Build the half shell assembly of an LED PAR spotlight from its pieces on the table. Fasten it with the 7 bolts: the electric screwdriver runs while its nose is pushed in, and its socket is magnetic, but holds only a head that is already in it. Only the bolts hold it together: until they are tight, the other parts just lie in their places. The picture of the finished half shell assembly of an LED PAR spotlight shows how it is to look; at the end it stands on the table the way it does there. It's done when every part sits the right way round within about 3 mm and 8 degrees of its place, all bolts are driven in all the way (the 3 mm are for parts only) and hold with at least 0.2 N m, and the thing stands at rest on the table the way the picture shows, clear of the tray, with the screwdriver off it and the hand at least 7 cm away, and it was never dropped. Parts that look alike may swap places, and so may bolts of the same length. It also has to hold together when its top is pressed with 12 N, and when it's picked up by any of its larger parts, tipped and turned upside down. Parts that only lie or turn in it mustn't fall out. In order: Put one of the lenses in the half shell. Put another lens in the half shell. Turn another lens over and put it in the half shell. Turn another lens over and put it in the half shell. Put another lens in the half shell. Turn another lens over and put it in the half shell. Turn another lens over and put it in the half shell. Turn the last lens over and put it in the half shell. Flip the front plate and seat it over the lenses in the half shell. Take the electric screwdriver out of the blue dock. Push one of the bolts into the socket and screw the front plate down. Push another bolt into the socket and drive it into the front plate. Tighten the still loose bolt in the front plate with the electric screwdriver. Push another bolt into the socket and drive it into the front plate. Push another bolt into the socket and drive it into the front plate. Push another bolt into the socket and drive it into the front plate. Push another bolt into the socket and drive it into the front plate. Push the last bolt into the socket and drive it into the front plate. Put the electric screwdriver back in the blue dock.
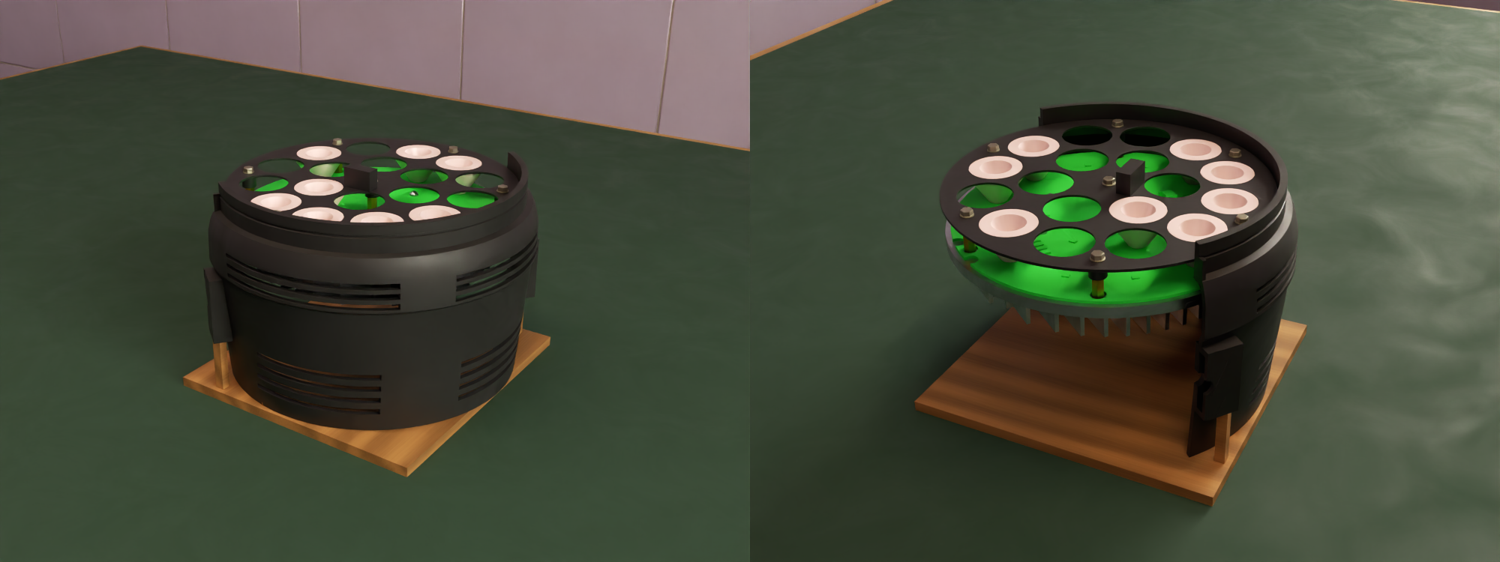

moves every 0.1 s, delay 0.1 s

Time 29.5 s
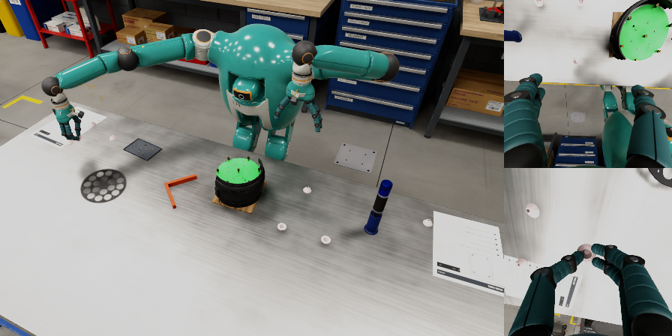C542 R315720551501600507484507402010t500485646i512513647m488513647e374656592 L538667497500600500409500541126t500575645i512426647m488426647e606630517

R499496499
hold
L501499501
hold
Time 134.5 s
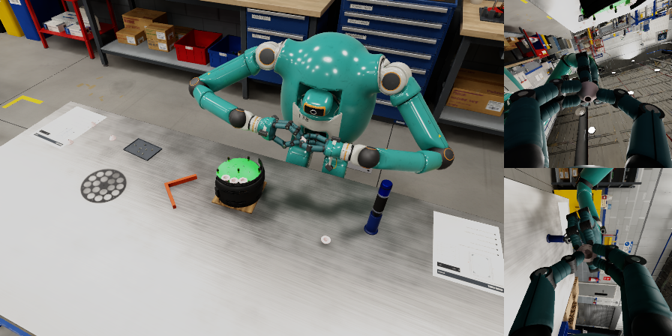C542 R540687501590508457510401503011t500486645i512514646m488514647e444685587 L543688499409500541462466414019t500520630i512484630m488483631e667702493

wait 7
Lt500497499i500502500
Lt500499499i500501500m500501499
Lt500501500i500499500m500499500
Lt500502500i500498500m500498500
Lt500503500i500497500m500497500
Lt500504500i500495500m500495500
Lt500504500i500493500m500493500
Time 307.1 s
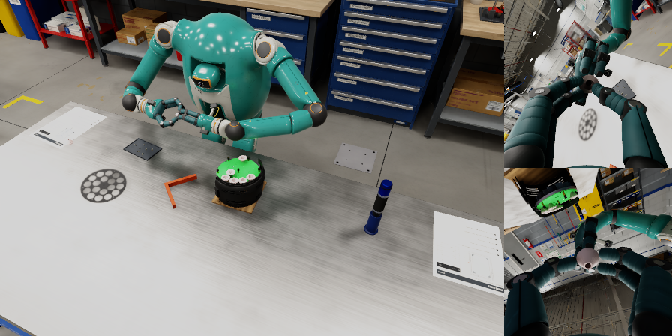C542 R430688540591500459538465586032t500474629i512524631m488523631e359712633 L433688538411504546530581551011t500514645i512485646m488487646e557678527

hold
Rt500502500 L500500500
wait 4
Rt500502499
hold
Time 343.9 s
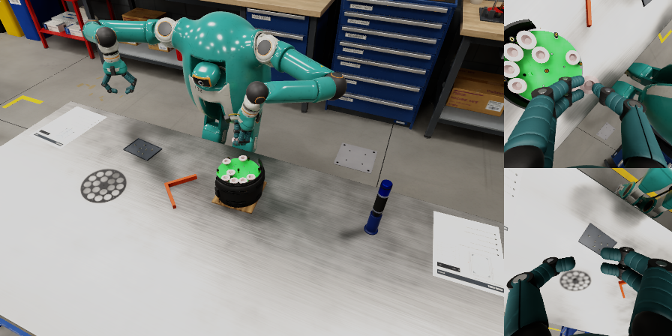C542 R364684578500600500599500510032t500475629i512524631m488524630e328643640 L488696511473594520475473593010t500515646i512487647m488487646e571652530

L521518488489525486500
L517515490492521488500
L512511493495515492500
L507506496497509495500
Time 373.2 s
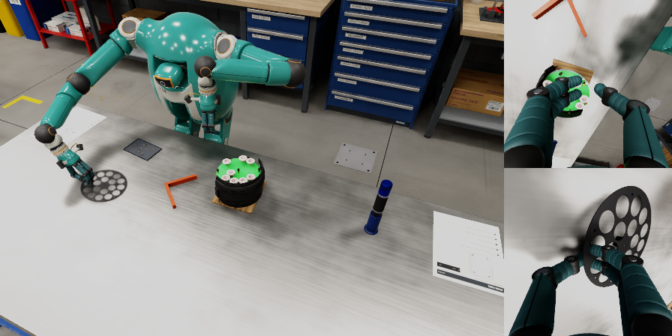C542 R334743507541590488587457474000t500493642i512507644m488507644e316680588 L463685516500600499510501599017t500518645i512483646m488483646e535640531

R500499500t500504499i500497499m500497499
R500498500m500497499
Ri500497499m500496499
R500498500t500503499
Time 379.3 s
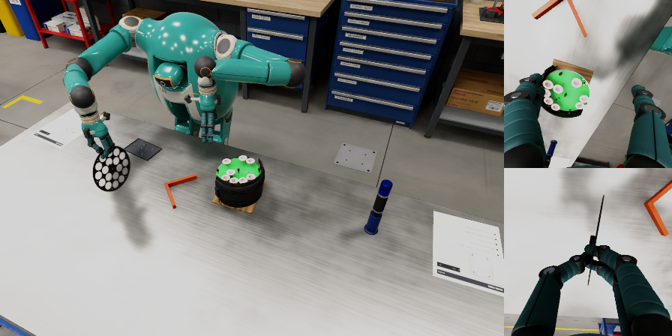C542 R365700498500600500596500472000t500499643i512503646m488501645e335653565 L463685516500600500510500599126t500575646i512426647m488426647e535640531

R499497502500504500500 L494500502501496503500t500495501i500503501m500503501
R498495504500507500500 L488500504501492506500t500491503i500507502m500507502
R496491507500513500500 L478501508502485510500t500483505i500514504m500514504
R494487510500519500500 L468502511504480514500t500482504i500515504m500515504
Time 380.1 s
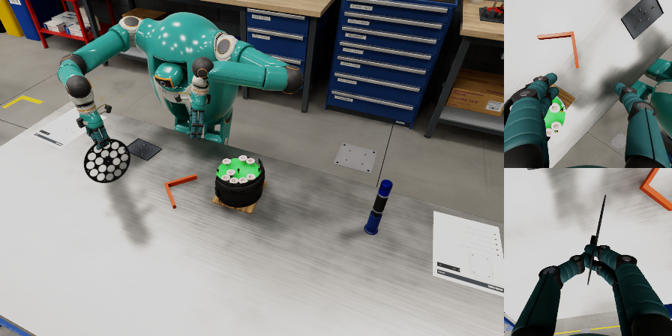C542 R361692505500600500576500435000t500499643i512503646m488501645e326648570 L441686523468595503467486593080t500546651i512449651m488449651e531647528

R492484514501526499500e485483510 L455504515515473519500t500492497i500508498m500508498
R493482514500525499500e486480511 L455503515516475520500t500492496i500509497m500508497
R493483515500525500500m500496498 L455504515518476520500t500489495i500512496m500511496
R493482515500526500500e488487510 L455504515520477519500t500485494i500515495m500515495
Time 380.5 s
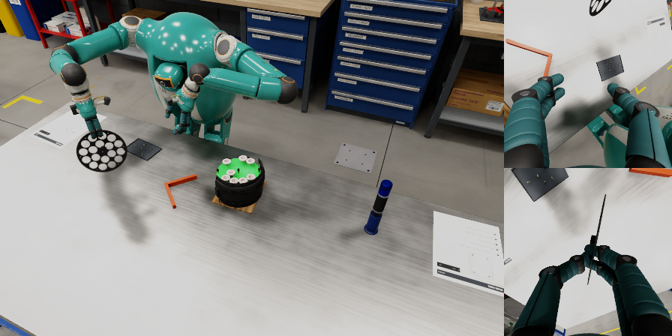C542 R358685511500600500547500412000t500499643i512503646m488502645e320640574 L420687529441581505443454568059t500535647i512460649m488459649e527659526

R492483514501526500500e488482511 L454505516522478518500i500512497m500513497
R491482514501526500500 L454504516523480518500t500497498i500505498m500505498
R492481514500526500500e490485512 L454504516524481519500t500495497i500506497m500506497
R493482514500525500500 L454504516526483519500t500497498i500503498m500503498
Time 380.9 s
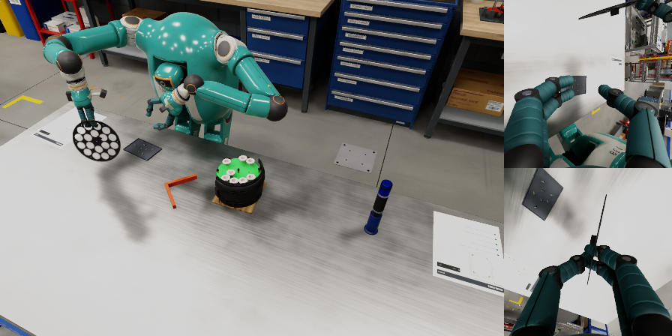C542 R355677517500600500510500400000t500499643i512503646m488501645e315634579 L400688536420560507445422529035t500524642i512472645m488472645e516679526

R492482514500525500500m500497499e491480513 L454504515527485518500t500496498i500503498m500503498
R492484514500526499500 L453506515528487518500t500500498i500501498m500501498
R491486515500526500500e490485515 L453505515529489518500t500499498i500501498m500501498
R492490517500525500500 L454505515529492518500t500501498i500499498m500500498
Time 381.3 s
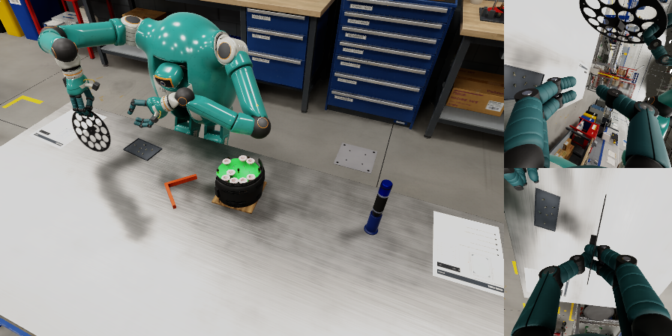C542 R351670523500600500472500404000t500499643i512503646m488501645e311627585 L379689542406532508467407484027t500520639i512476642m488476642e500705538

R491494518500525500500m500496498 L455505514528494516500t500499498i500500498
R490500519501526500500 L457504513526495515500t500501499i500499499m500499499
R488503519501526500500 L463503511520497512500t500500499i500500499m500500499
R488505519500525500500 L471503507513499508500t500498498i500502499m500502498
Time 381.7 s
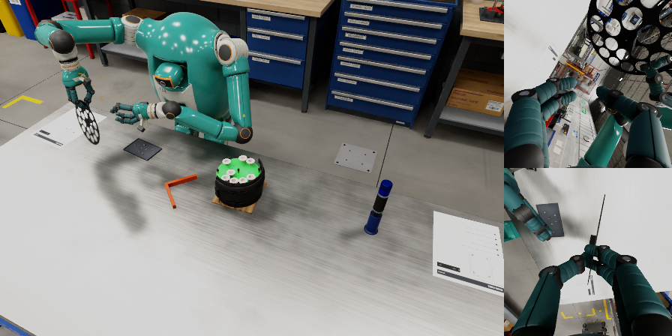C542 R347669531500600500438500422000t500499643i512503646m488501645e305626592 L360690548400506507491416446027t500520637i512476640m488476640e484719555

R489505520500525500500 L481502504507499504500t500497498e483503507
R490505520500526500500 L489501502t500498498i500502499
R490504520500526500500 L495500500500500500500
R490505520500525500500e490496522 Lt500500499i500501499m500501499
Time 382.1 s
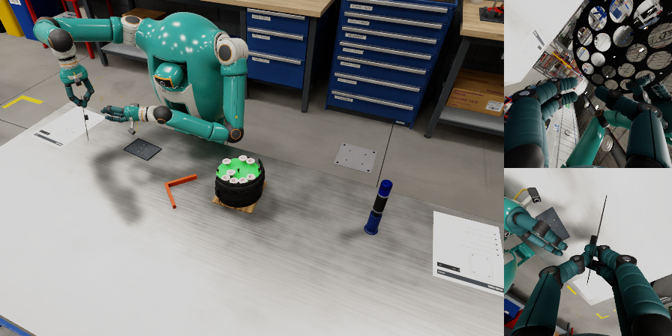C542 R342671539500600500413500450000t500499643i512503646m488501645e300626601 L353690549400500507496421438023t500518635i512478639m488478638e479720556

R489505520500525500500 Li500501498
R489504520501525500500 Lt500500499i500501498m500501498
R490504519501524500500 Lt500493492i500515486m500515486
R491504517500521500500 Lt500499496i500505494m500505494
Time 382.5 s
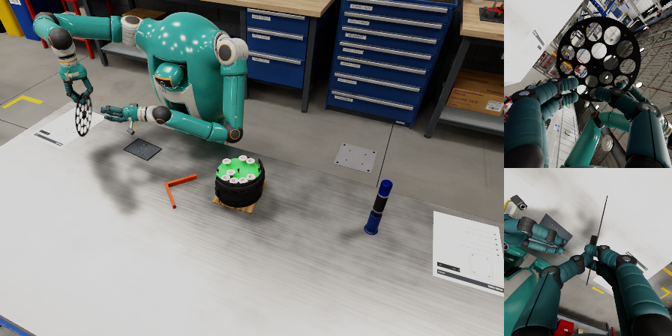C542 R338673548500600500401500486000t500499643i512503646m488501645e296625610 L352690549400500507496421439020t500517633i512480636m488480636e479720556

R494503512500515500500 Lt500502498i500500497m500500497
R496502507500510500500
R498501503500505500500
Lt500501500
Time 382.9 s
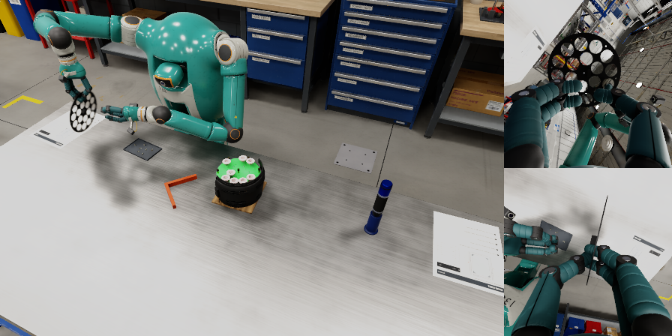C542 R335675552500600500400500506000t500499643i512503646m488501645e295624615 L353690549400500507496421439016t500517630i512484630m488484630e479720556

hold
hold
hold
hold
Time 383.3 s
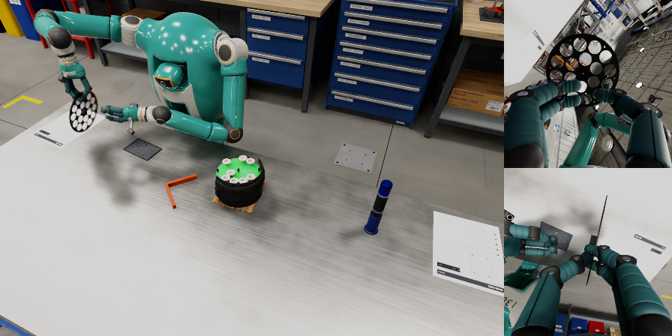C542 R335675553500600500400500507000t500499643i512503646m488501645e295624615 L353690549400500507496421439017t500518630i512483630m488483630e479720556

hold
hold
hold
hold
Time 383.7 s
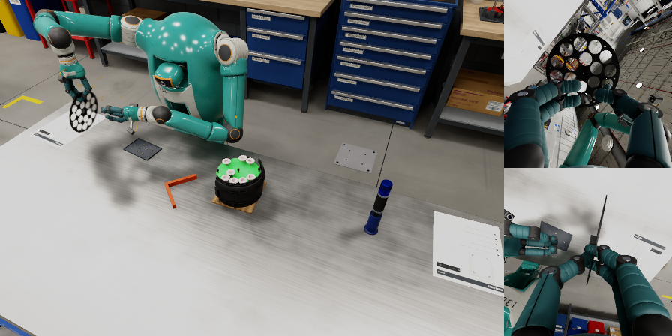C542 R335675553500600500400500507000t500499643i512503646m488501645e295624615 L353690549400500507496421439018t500518630i512483630m488483630e479720556

hold
hold
hold
hold
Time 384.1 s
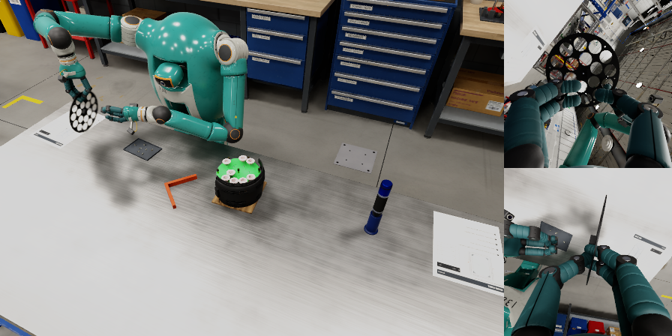C542 R335675553500600500400500507000t500499643i512503646m488501645e295624615 L353690549400500507496421439018t500518630i512483630m488483630e479720556

hold
L497500500500501501500
L493500500500503502500
L488500500501505503500
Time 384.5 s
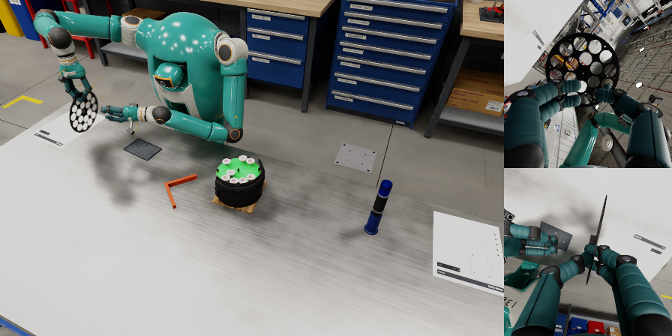C542 R335675553500600500400500507000t500499643i512503646m488501645e295624615 L352690549400499508496421439018t500518630i512483630m488483630e478720556

L484500501501506504500
L482500501501507504500
L482500501501507504500e489475466
L482501499501506504500e486479475
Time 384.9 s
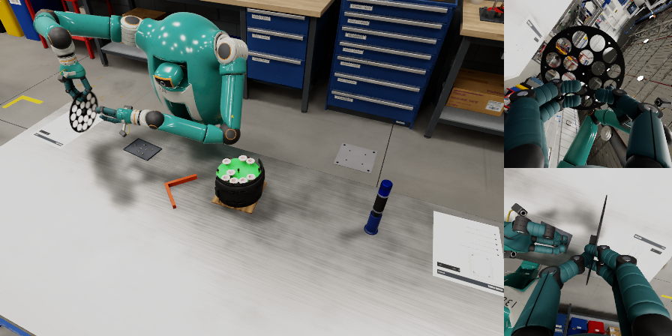C542 R335675553500600500400500507000t500499643i512503646m488501645e295624615 L345690550402493518494422438018t500518630i512483630m488483630e474710541

L480501498501506504500
L480500500501506504500
L483498503500506503500
L487498503500504502500
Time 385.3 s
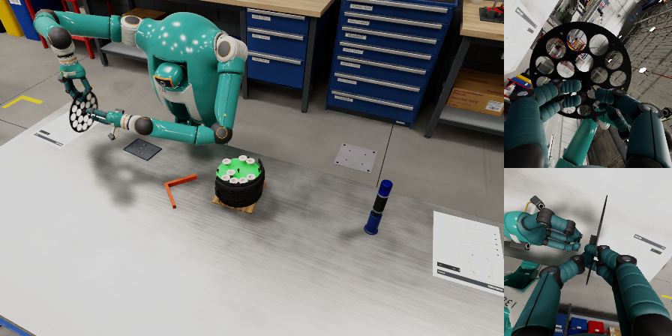C542 R335675552500600500400500507000t500499643i512503646m488501645e295624615 L336690550404487526493422437018t500518630i512483630m488483630e465711544

L492498501
L496500501
hold
hold
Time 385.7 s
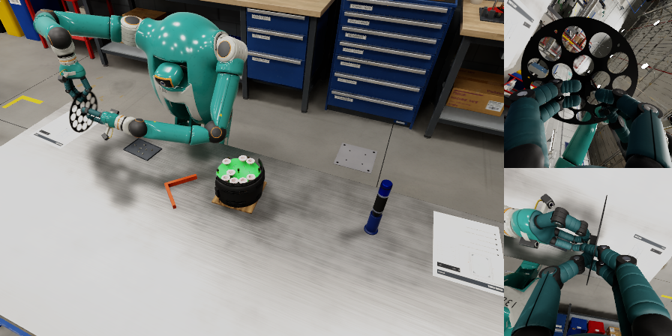C542 R335675552500600500400500507000t500499643i512503646m488501645e295624615 L333690550405486529493422438018t500518630i512483630m488483630e462711545

hold
L500500500
hold
hold
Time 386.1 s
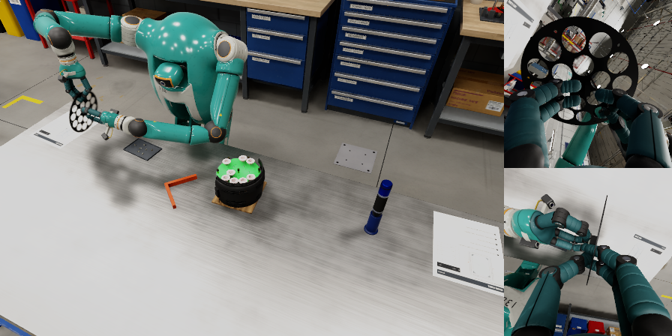C542 R335675553500600500400500507000t500499643i512503645m488501645e295624615 L333690551405486528493422438018t500518630i512483630m488483630e462711545

hold
hold
hold
hold
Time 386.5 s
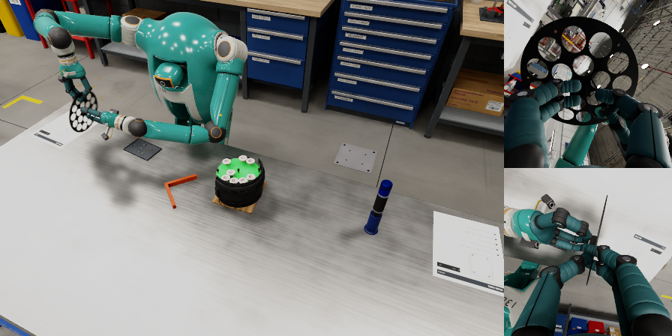C542 R335675553500600500400500507000t500499643i512503645m488501645e295624615 L333690551405486528493422438018t500518630i512483630m488483630e462711545

hold
hold
hold
L499500501
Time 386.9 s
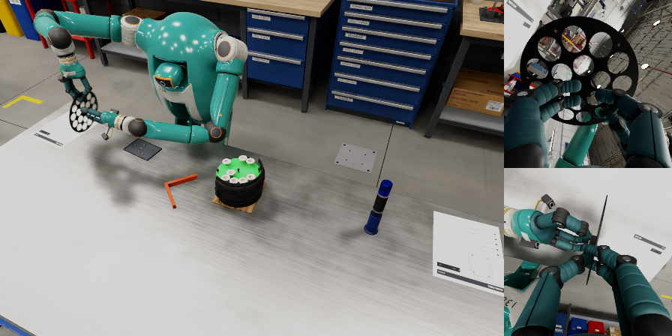C542 R335675553500600500400500507000t500499643i512503646m488501645e295624615 L333690551405486528493422438018t500518630i512483630m488483630e462711545

L497500501t500499500
L494499502i500501500m500501500
L493498502499500499500
L494498502
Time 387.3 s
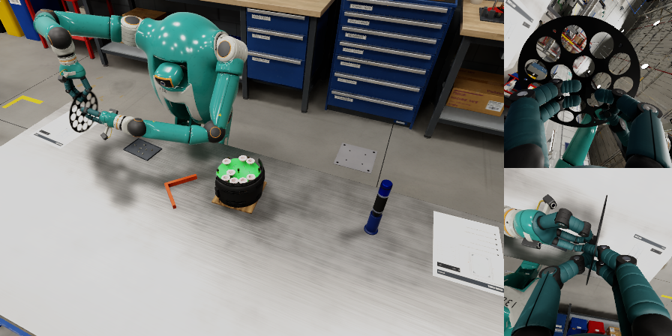C542 R335675553500600500400500507000t500499643i512503645m488501645e295624615 L332689551405486529493422438016t500517630i512484630m488484630e460710545

L496499501
hold
Rm500496498
hold
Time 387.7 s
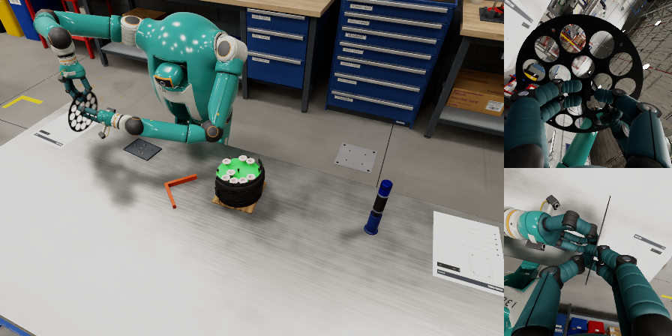C542 R335675553500600500400500507000t500499643i512503646m488501645e295624615 L330689552405487529492422438016t500517629i512484630m488484630e459710544

hold
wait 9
L500500500500501500500t500496500i500504500m500504500
L499500500501502502500i500505500m500505500
L499500500502503505500t500496500
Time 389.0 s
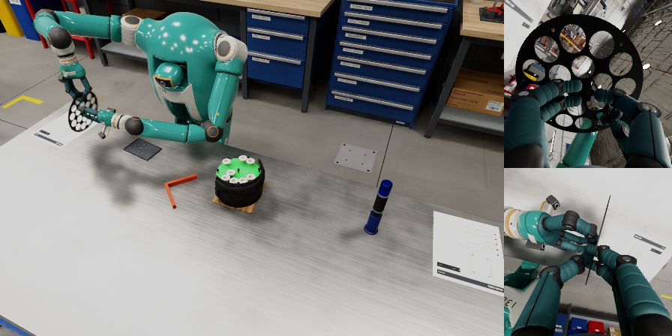C542 R335675553500600500400500507000t500499643i512503646m488501645e295624615 L330689552405487530492422438012t500515629i512486630m488486630e458710545

L499500500t500496500i500505500m500505500
Li500505500m500505500
Lt500499500i500502500m500502500
Lt500499498i500501499m500501499
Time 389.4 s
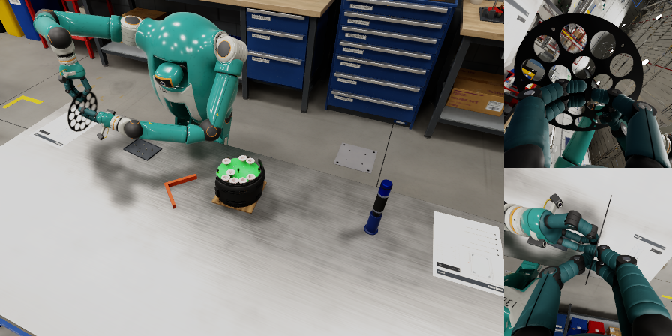C542 R335675553500600500400500507000t500499643i512503645m488501645e295624615 L330689552407483531493422437005t500512630i512490631m488490631e456712549

Lt500496496i500503497m500503497
Lt500493495i500505496m500505496
Lt500494496m500505497
Lt500494497i500505498m500505498
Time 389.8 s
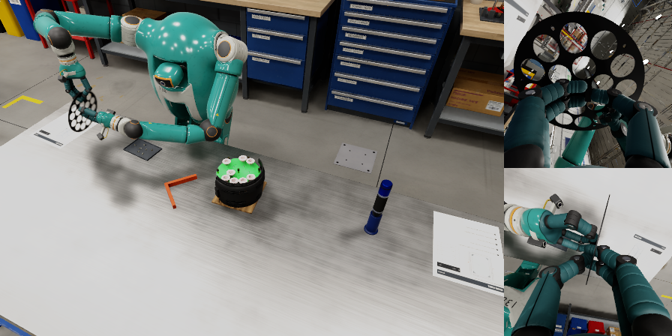C542 R335675553500600500400500507000t500499643i512503645m488501645e295624615 L330689552407483531493422437003t500511628i512491630m488491630e456712549

hold
hold
Lt500494497m500506497
Li500506498
hold
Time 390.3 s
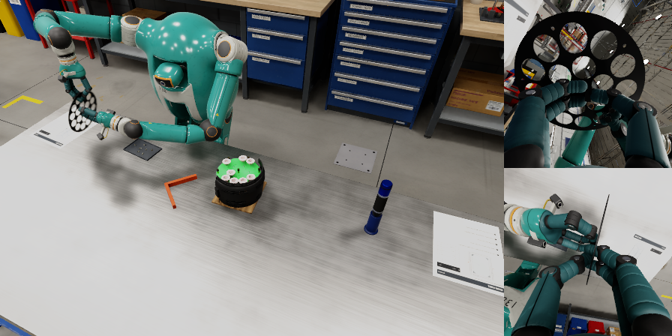C542 R335675553500600500400500507000t500499643i512503645m488501645e295624615 L330689552407483531493422437003t500511629i512491630m488491630e456712549

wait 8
Rt500501500i500497499m500499500 Li500506497
Rt500497501i500501500m500503501
Rt500490502i500508501m500510502
Rt500483502i500514501m500518502
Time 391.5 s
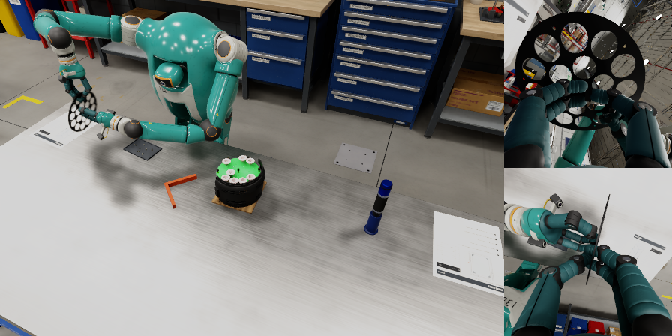C542 R335675553500600500400500507000t500497644i512504646m488502645e295624615 L330689552407483531493422437003t500511629i512491630m488491630e456712549

Rt500482502i500515501m500518501
Ri500512500m500512500
Rt500494500i500507500
Lt500494497
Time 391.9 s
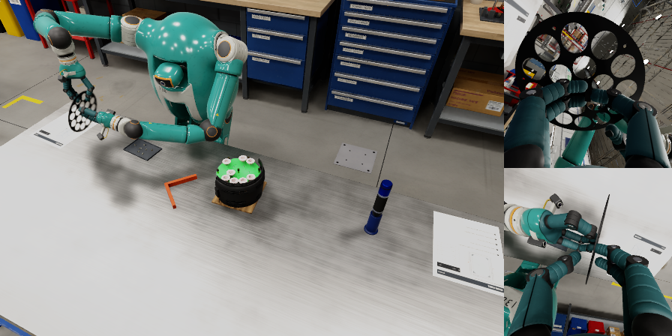C542 R335674553500600500400500507024t500479646i512519646m488520647e295624615 L330689552407483531493422437003t500511629i512491630m488491630e456712549

hold
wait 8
R501496500
R502486500 Li500506496
R503477499
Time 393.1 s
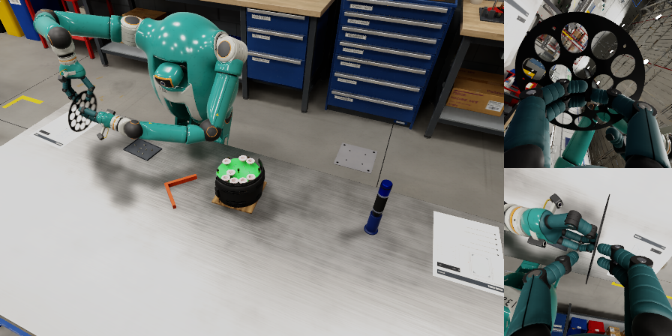C542 R335673553500600500400500507027t500477646i512521647m488521646e295623615 L330689552407483531493422437003t500511629i512491630m488491630e456712549

R503474498
R503478499
R502488500
R501497500
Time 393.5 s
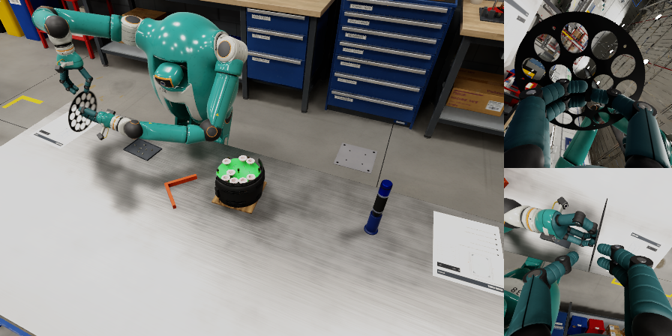C542 R336663552500600500400500507027t500477646i512521647m488521646e296620613 L330689552407483531493422437003t500511629i512491630m488491630e456712549

hold
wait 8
Lt500494498
hold
hold
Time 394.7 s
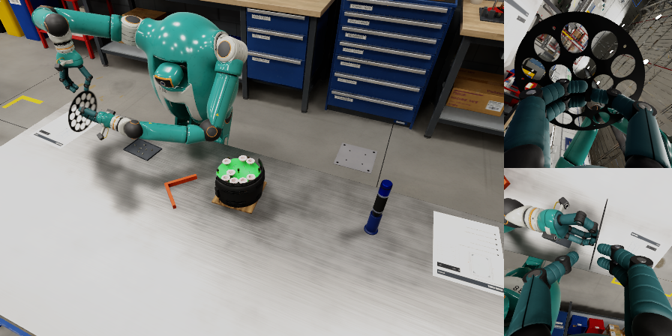C542 R336663552500600500400500507027t500477646i512521647m488521646e296620613 L330689552407483531493422437003t500511629i512491630m488491630e456712549

hold
hold
hold
hold
hold
hold
hold
hold
hold
hold
hold
hold
Lm500507496
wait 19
L501500500
R500497500 L505500500500501499500
R500493501 L512501501501501496500
R498494505 L522501501501501493500
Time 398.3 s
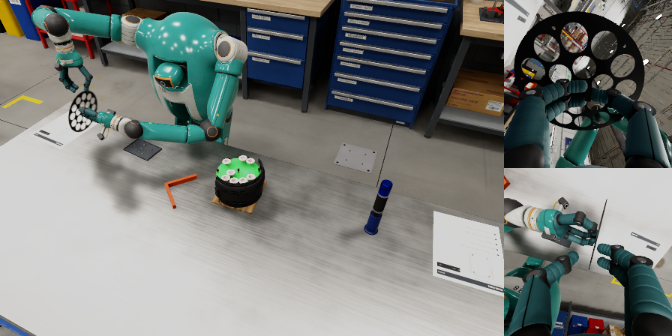C542 R336663552500600500400500507027t500477646i512521647m488521646e296620613 L331689552407484532492423437003t500511629i512491630m488491630e459711546

R496499511500499500500 L533503501502501490500
R493511519500497500500 L540504502502501487500
R490522526500496500500 L543503503502501485500
R487529531500495500500 L543502503503500485500e542462465
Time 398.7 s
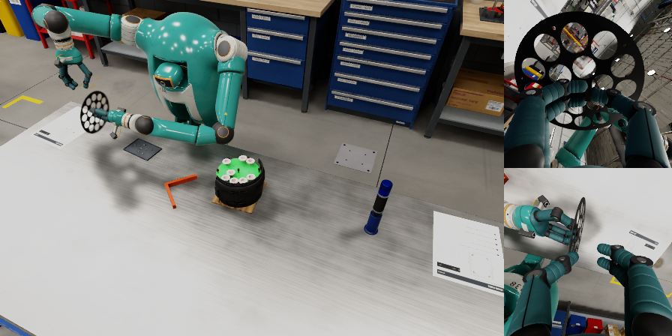C542 R334665558500600500400500504027t500477646i512521647m488521646e294621622 L346691552405498532479426436003t500511629i512491630m488491630e478698528

R486532533500495500500 L542503504503500486500
R487533532500495500500 L542504504503500486500
R488531529500495500500 L543503503502500485500
R491525523 L544503502502499485500
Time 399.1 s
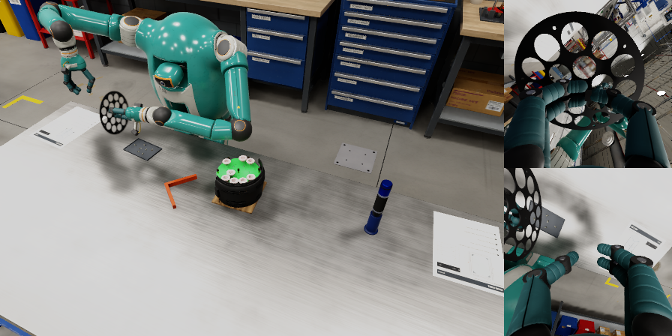C542 R328678572500600499400500496027t500477646i512521647m488521646e292624639 L364693554407517532465435433003t500511629i512491630m488491630e494692525

R494517515501498500500 L543504501503499485500
R496509508 L543504498503498484500
L542503493502498484500e534470496
L541502486502498485500
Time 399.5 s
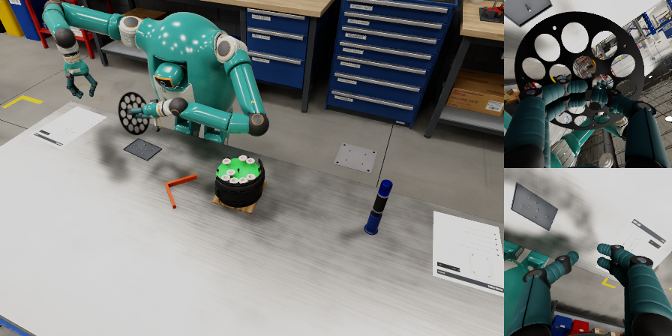C542 R326685578500600500400500494027t500477646i512521647m488521646e292624644 L383695554412537530453447430003t500511629i512491630m488491630e510683525

L539501481502498485500
L539501478502497485500
R500500500 L538500477501497485500
L537501477501497485500
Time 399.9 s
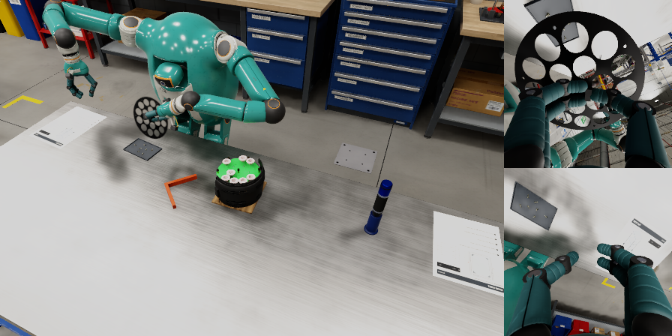C542 R326685577500600500400500494027t500477646i512521647m488521646e292624644 L401696546421555528446460426003t500511629i512491630m488491630e523667525

L537501477501496485500e522465506
L538501477501496485500i500506497
L538501478501496485500
L538501478500495486500
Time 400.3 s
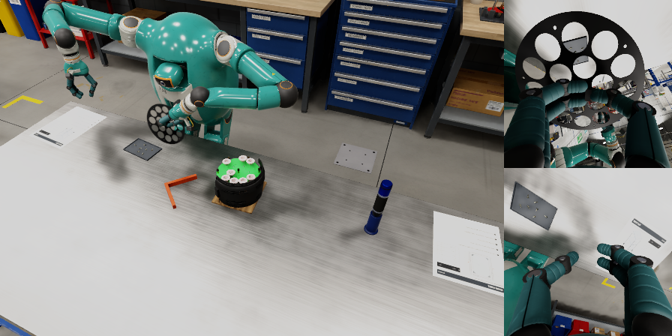C542 R326685577500600500400500494027t500477646i512521647m488521646e292624644 L418697536433570525443473422003t500511629i512491630m488491630e532653529

L538502477500495486500
L537502476500495485500
L537501477499494485500
L538501477499494486500
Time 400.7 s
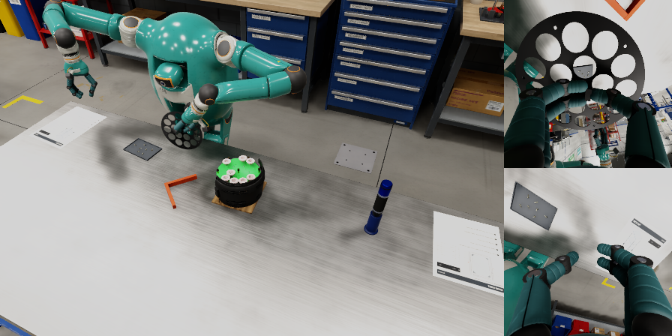C542 R326685577500600500400500494027t500477646i512521647m488521646e292624644 L435698526448583520445485418003t500511629i512491630m488491630e538643534

L539502477499494486500
L539503477498494486500
L538502477498494486500
L537502478498494486500
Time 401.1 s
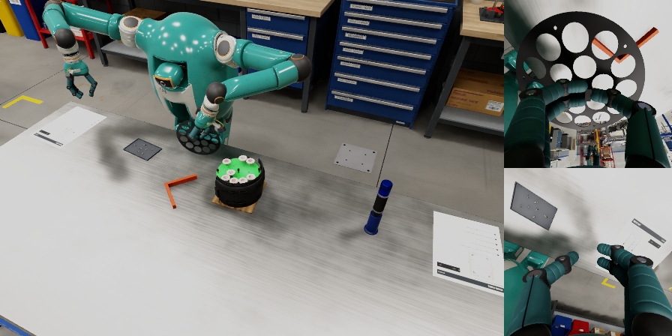C542 R326685577500600500400500494027t500477646i512521647m488521646e292624644 L452699516464592514451494413002t500511629i512491630m488491630e541636538

L537502478497494485500
L537502477497493486500
L537502477497493487500
L535502479497494487500t500494497
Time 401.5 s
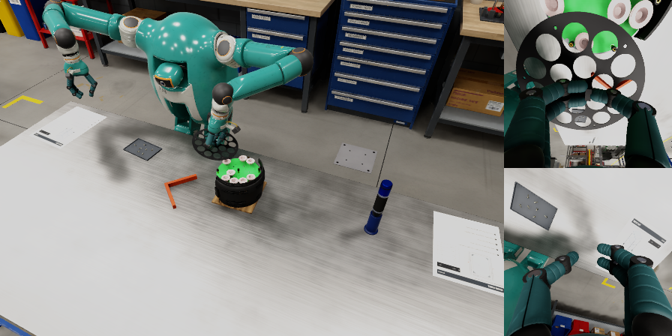C542 R326685577500600500400500494027t500477646i512521647m488521646e292624644 L466700508481598509458500409002t500511630i512491630m488491630e542633540

L532502481496494488500
L525501485497495491500
L517500490498497494500
L509500495499499496500
